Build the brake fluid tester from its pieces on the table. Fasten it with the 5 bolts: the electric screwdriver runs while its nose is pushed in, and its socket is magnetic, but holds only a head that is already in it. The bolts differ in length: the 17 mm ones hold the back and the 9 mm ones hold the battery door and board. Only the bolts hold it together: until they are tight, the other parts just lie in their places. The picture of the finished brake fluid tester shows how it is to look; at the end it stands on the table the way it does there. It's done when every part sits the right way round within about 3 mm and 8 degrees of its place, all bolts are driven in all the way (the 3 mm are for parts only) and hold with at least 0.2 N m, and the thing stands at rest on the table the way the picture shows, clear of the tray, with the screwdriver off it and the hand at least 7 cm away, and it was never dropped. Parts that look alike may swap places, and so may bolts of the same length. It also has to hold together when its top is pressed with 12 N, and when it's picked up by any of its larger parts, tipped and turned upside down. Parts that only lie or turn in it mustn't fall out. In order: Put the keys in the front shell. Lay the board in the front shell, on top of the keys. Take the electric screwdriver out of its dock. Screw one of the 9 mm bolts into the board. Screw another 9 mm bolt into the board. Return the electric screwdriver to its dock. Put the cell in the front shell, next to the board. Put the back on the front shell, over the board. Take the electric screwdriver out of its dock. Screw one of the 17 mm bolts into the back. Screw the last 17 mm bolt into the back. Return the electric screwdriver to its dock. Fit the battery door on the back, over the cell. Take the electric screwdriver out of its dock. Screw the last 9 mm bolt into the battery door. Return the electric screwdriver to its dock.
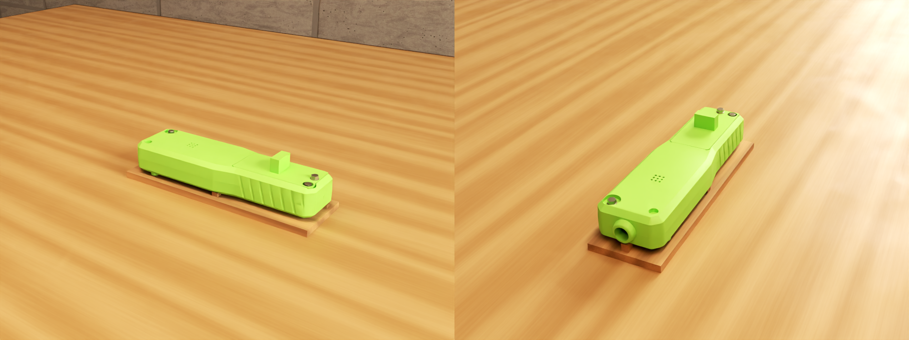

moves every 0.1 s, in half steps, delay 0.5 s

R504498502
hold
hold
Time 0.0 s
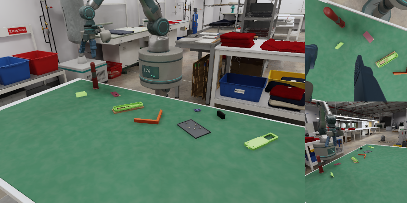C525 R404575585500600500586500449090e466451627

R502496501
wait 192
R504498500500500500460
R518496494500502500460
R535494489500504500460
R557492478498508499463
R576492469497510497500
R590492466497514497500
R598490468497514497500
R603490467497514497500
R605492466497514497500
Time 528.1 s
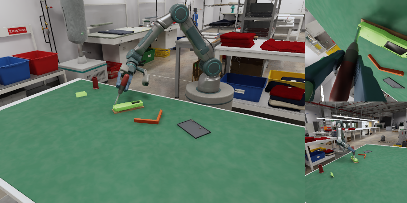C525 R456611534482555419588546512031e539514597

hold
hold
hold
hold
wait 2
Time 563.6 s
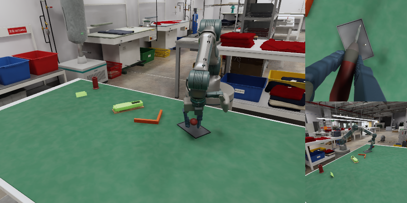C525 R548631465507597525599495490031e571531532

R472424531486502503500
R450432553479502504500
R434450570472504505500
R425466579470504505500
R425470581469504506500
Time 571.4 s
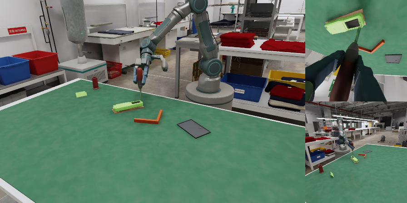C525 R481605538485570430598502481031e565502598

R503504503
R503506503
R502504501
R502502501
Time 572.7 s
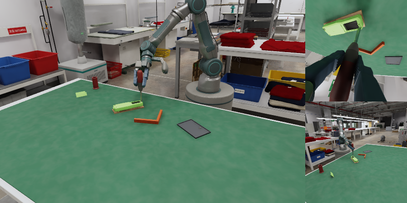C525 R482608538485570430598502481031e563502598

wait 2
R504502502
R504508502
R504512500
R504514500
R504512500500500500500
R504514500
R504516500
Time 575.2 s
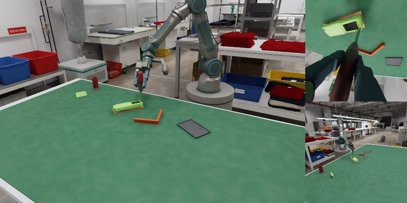C525 R482609538484570430598503481031e562503598

hold
hold
hold
hold
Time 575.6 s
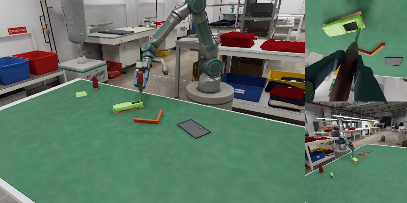C525 R482610538484570430598503481031e562503598

R503518497
hold
hold
R504518500
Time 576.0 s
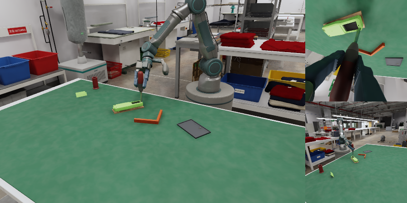C525 R482610538484570430598504481031e562503598

hold
hold
R503518497
hold
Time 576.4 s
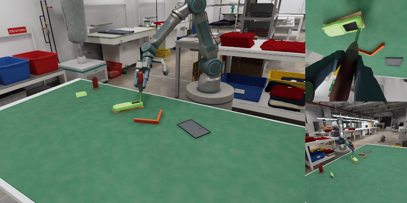C525 R482610537484570430598504481031e562503598

hold
R505518498
hold
hold
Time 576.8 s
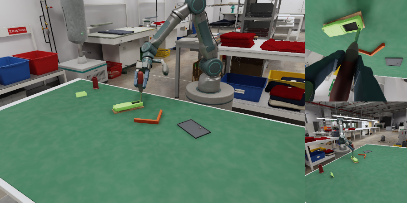C525 R482610538484570430598504481031e562503598

hold
hold
R505518498
hold
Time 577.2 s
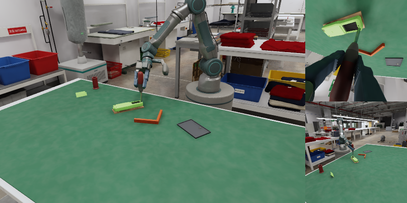C525 R482610537484570430598504481031e562503598

hold
hold
hold
R505518498
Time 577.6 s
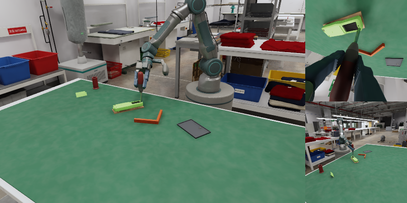C525 R482610537484570430598504481031e562503598

hold
hold
hold
hold
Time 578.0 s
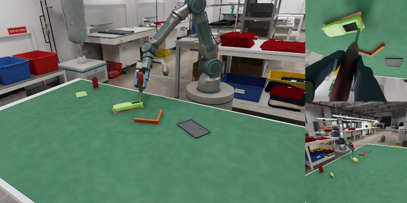C525 R482611537484570430598504481031e562503598

hold
hold
hold
hold
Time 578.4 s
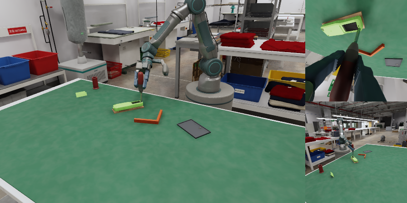C525 R482611538484570430598504482031e561503598

hold
hold
hold
hold
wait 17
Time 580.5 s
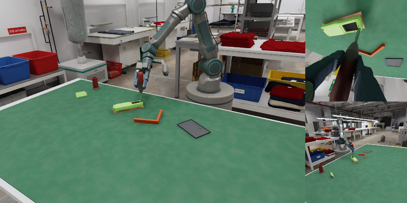C525 R482611537484570430598504481031e561503598

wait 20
R502510501
R499498502
R498494504500500496500
R499492502502500496500
R498496499504500495500
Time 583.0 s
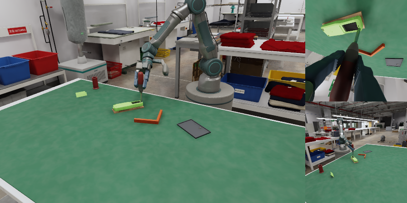C525 R482611537484570430598504481031e561503598

R496498498505500493500
R493498497504500491500
R490498498505502489500
R488500497508502486500
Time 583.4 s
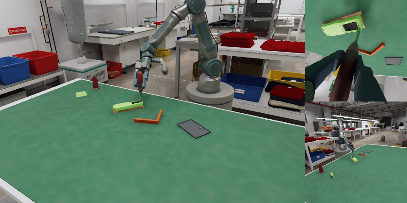C525 R481610538486570430598501481031e561503598

R486500496508500486500
R486500496509500484500
R485502494507500483500
R485502494509500484500
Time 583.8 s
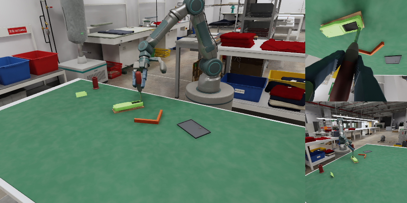C525 R479609537491573432598494481031e558504597

R484502491507500483500
R484502491507500483500
R486500492506500485500
R488500493505502487500
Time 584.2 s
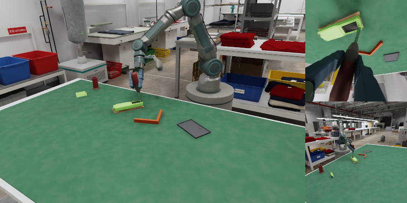C525 R476610536501578437596483480031e552507595

R490500493504502491500
R493500495503500493500
R497498497503500493500
R497492497
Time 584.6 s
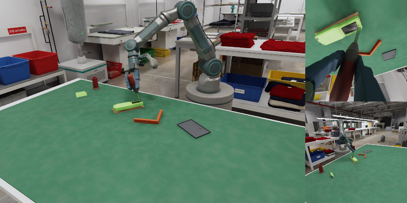C525 R473611534512581442593471479031e545511592

R499486497
R498480499
R497480501
R497486501498500499500
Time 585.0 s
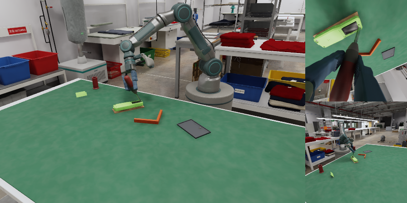C525 R471612533517581445591465477031e541514591

R500492500
hold
hold
hold
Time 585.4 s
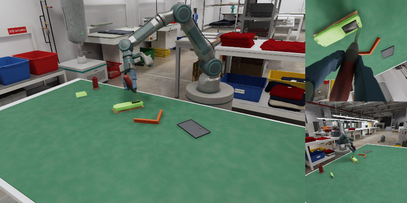C525 R470609533518581445591465477031e541514591

hold
hold
hold
hold
hold
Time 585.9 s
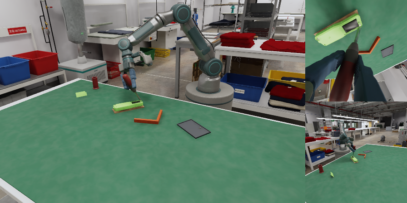C525 R469609533518581444590464477031e540514591

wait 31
R502492501
R503478499
R501462503499498502500
R497444518500496506500
R490440539498494510500
R478452562495492513500
R468470582494488515500
R464482591491486516500
R467484594492486518500
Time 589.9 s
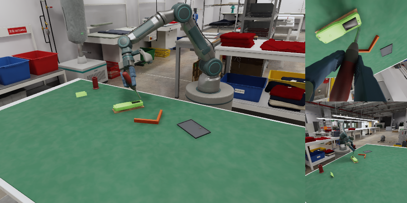C525 R469603534518581444591465478031e542513592

R469484593492488518500
R467482593490488518500
R467482594491486516500
R464480596491484516500
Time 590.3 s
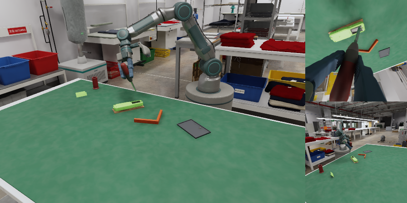C525 R463596549514580441596473487031e542512598

R464482596489484515500
R465484594489486517500
R470486587489488515500
R477486575490488513500
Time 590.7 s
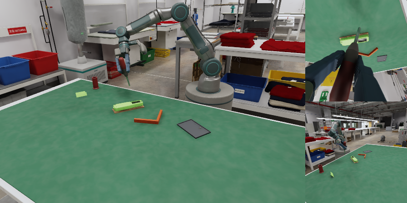C525 R456593568510577437599485498031e539514606

R483490560492490510500
R488494545495492507500
R493494532496496505500
R496494520
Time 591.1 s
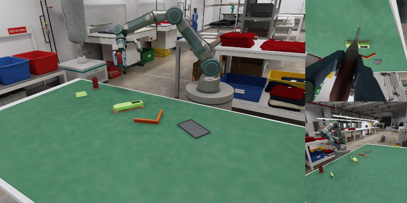C525 R448590587509573432600496509031e533519615

R500496511499498502500
hold
hold
hold
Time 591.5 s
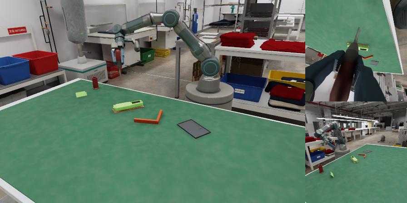C525 R445589597510570430599501515031e529523621

hold
hold
B500499500
B500493500
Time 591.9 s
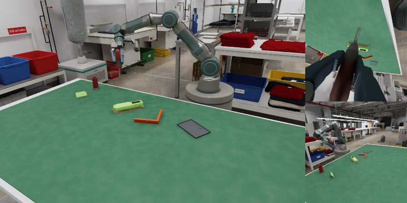C525 R445589598510570430599502516031e528524621

B500482499
B500468499
B500455498
B499445498
B499438498
B499433498
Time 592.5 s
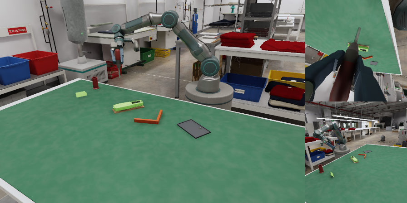C525 R443589599510570430599502516031e526524623

B499432497
B499434497
B500440498
B500449499
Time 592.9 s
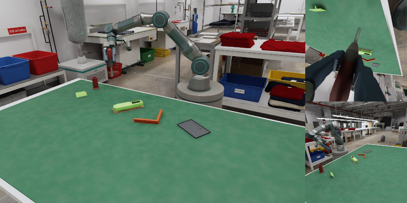C525 R424590611510570429599502515031e508524634

B500460499
B500472499
B500486499
hold
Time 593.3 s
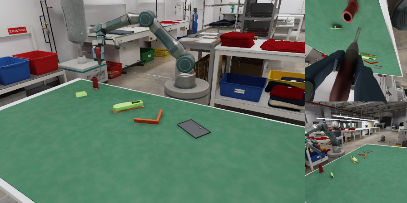C525 R401589626509570429599502514031e486524648

hold
hold
hold
hold
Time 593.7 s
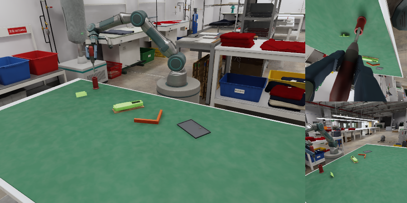C525 R391589633509570429599502514031e475523655

hold
hold
hold
hold
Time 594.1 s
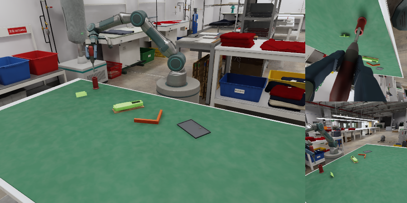C525 R391589633509570429599502514031e475524655

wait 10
R505498493
R508504482
R510508467
R510510461500498500500
R511516459
R510522465
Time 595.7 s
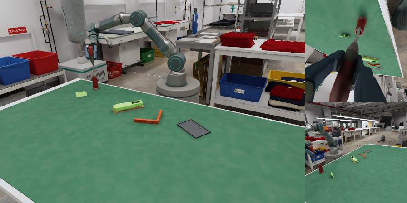C525 R391589633509570429599502514031e475524655

R507536477499498502500
R502552490
R501562498
R502560501
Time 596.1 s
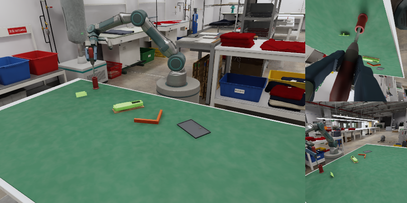C525 R392592626510570429599502515031e476522652

R504548500
R504538502
R504528502
R505520504
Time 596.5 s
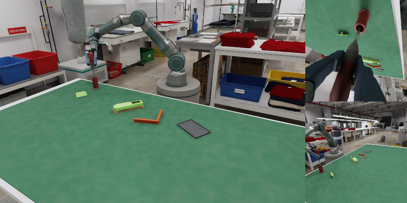C525 R393601621510570429599502516031e473524651

R506510502
hold
hold
hold
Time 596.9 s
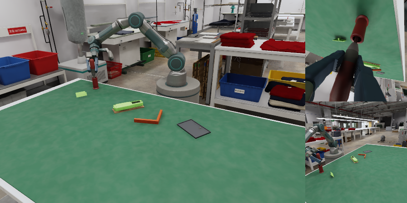C525 R393612621510570429599502516031e471527651

hold
hold
hold
R504502502
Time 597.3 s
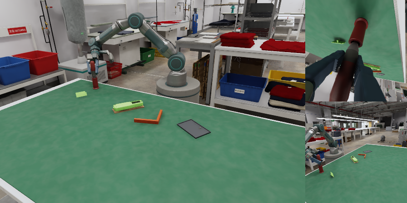C525 R393614622510570429599503516031e471527651

R504506502
R504508502
R502496501
hold
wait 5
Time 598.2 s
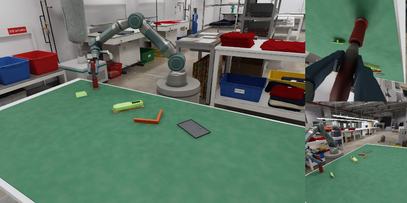C525 R393614622510570429599502516031e471527651

hold
R504498500500500500530
hold
hold
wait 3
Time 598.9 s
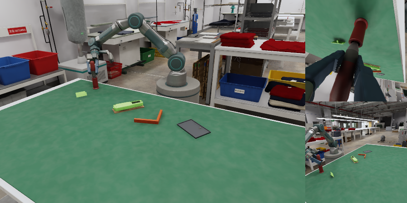C525 R393614622510570429599502516031e471527651

R502496505
R505494515
R505490530
R503484549
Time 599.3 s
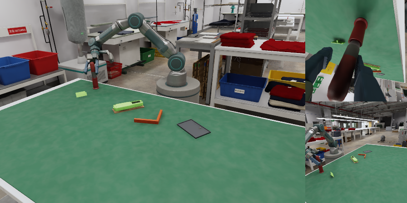C525 R393614621510570429599502516062e471527651

R498482562
R495480568
R496482561
R496482550
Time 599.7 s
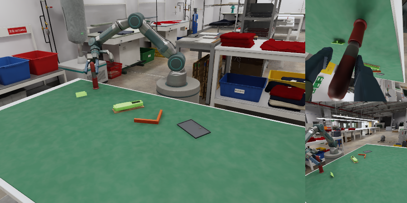C525 R394613624510570429599502516061e471527653

R498486536
R500490522
R502492512
hold
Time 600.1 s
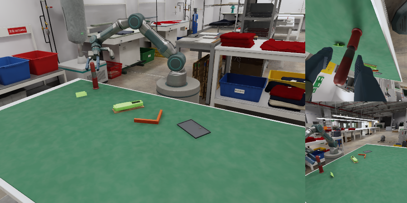C525 R393610637510570429599502516061e471529658

hold
R502498501
hold
hold
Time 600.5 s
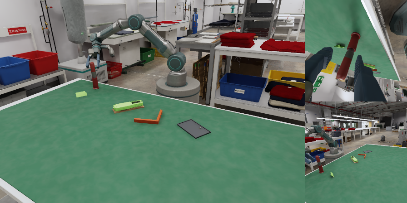C525 R392608642510570429599502516061e470530661

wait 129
R502496501500500500517
R491498496504500500500
R476498490509498499500
R450498479517494501500
R429498472523490503500
R417500461529488504500
R415502455533486503500
